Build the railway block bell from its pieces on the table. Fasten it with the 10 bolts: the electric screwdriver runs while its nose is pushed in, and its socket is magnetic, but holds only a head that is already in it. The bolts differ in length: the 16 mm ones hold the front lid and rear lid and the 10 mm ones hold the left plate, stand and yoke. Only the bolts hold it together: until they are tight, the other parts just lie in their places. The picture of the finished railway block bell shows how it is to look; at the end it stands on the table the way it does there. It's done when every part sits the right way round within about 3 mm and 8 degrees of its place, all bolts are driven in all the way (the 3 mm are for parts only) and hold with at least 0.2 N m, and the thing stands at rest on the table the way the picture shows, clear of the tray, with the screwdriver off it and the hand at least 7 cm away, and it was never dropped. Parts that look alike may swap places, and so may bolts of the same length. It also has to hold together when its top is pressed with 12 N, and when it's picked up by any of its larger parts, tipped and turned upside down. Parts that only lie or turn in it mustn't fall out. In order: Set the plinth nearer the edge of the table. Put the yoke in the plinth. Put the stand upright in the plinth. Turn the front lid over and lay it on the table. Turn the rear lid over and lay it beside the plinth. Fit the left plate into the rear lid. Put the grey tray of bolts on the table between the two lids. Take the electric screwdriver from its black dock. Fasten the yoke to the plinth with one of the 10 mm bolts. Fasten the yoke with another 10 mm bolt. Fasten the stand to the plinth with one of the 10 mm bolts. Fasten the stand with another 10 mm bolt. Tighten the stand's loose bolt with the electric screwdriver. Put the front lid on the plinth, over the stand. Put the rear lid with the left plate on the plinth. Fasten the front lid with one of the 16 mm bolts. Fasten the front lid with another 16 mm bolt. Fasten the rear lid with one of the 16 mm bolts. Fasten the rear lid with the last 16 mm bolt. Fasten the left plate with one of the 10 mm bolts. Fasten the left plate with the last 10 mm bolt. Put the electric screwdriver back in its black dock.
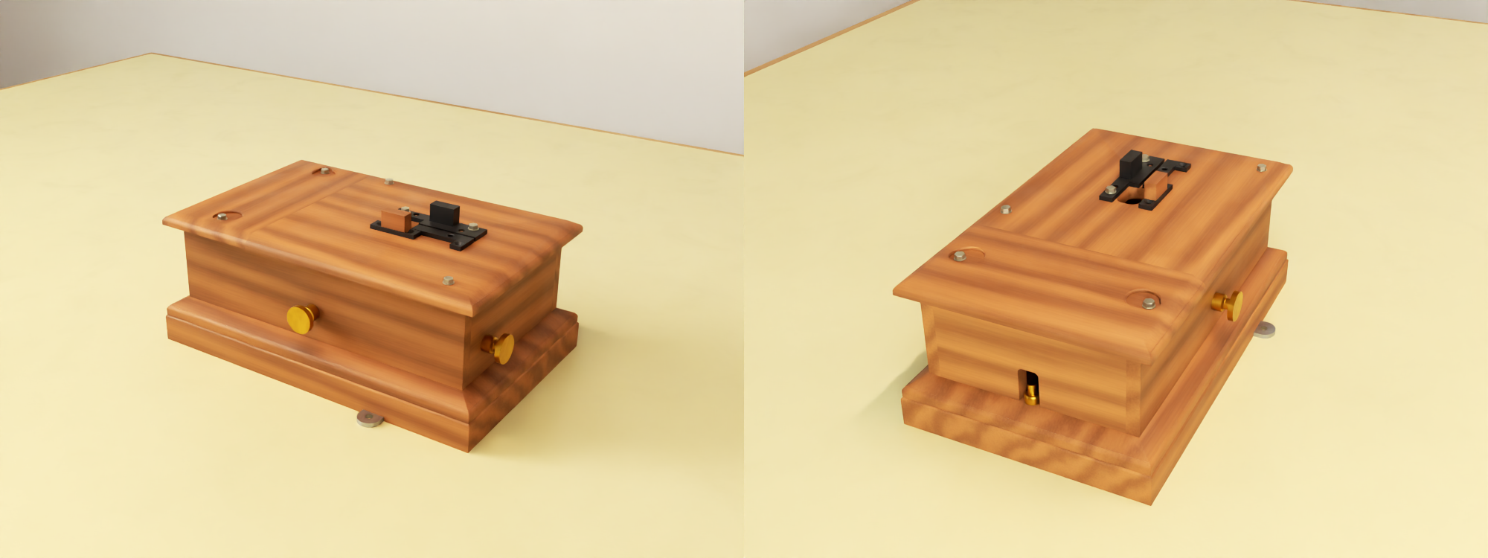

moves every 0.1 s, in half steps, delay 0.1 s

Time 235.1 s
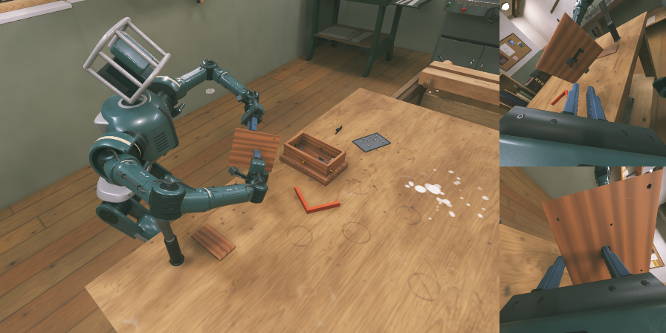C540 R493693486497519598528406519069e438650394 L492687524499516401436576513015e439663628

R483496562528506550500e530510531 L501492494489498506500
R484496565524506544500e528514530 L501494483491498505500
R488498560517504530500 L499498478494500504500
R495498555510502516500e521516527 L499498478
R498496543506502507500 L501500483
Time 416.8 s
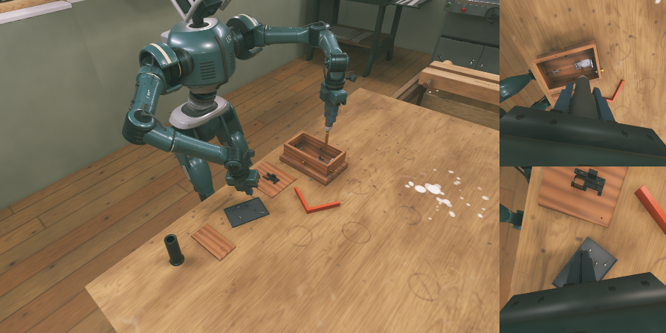C540 R491713466527591532593484467002e410628445 L566660507500600500528501404035e564609582

R548470579552524468500 L431464493
R548468579554520472500 L408476489
R548466579557516475500 L394482487
R545466575556516477500 L390484485e485482465
R542468567554514478500 L390486485
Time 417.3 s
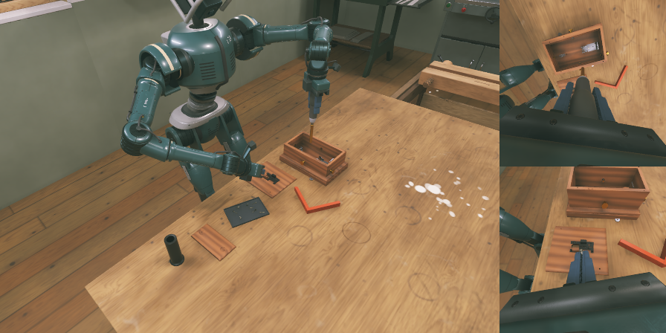C540 R502705485552562559581484444002e406639447 L547653505500600501528501404035e562606578

R535470558548512480500 L392486486
R529476548540510485500 L400488488
R523480537530510487500 L411488488
R515486524519506491500 L432496491
R510492518513504495500 L450504493
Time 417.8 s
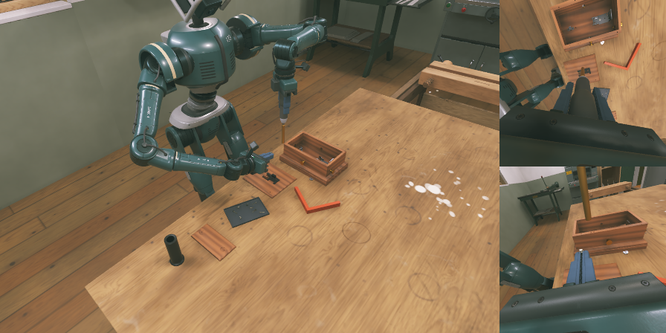C540 R511698499566526570573497432002e406655454 L520650501500600501528501404035e556603567

L471512496
L487514499
L497510501
hold
hold
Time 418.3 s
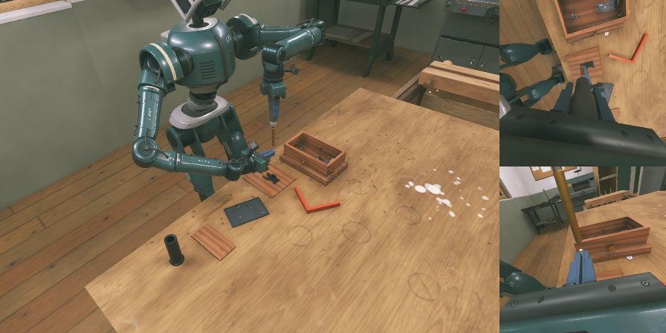C540 R512697501568520570572500430002e406657456 L513652501500600501528501404035e554603563

hold
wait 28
L498504499
L498512499
L497516501
L497516501
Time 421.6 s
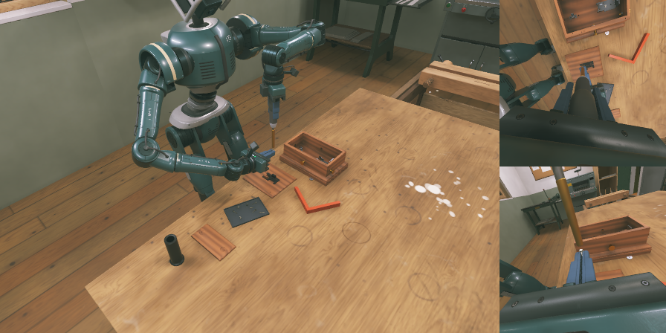C540 R512697501568520570572499430002e406657456 L513654500500600501528501404035e554604563

R500498500 L500512500
L500510500
L500508500
L500510500
L500512500
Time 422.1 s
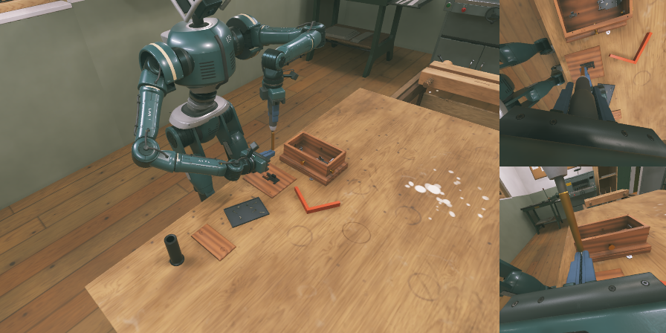C540 R512697501568521570572500430002e406657456 L513657500499600501528501404035e555606562

L500512500
hold
hold
L499506502
hold
